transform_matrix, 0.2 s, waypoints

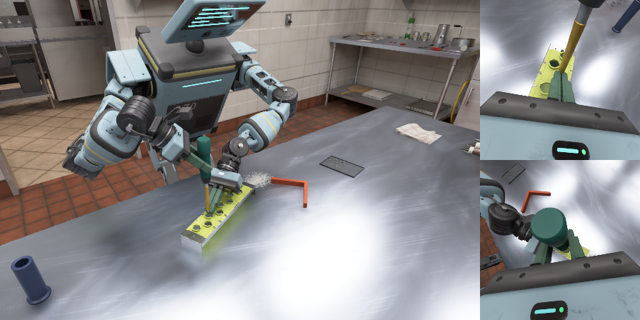R 575 -229 221, 31 65 -70, 90 -44 0, 29. L 567 -221 64, 43 -74 -52, -87 -50 0, 1. Base. Camera 1145 -542 601, -70 52 -49, 60 80 0
right matrix: 0.305 0.899 0.314 0.575 0.626 -0.437 0.646 -0.229 0.718 0.000 -0.696 0.221; gripper: 0.029
left matrix: 0.255 -0.867 0.429 0.567 -0.450 -0.499 -0.741 -0.221 0.856 -0.005 -0.517 0.064; gripper: 0.001
base: 0.000 0.000 0.000

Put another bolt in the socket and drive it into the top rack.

right matrix: 0.209 0.954 0.215 0.574 0.664 -0.300 0.685 -0.230 0.718 0.000 -0.696 0.221; gripper: 0.000
left matrix: 0.260 -0.866 0.427 0.567 -0.456 -0.500 -0.737 -0.221 0.851 -0.003 -0.525 0.060; gripper: 0.000
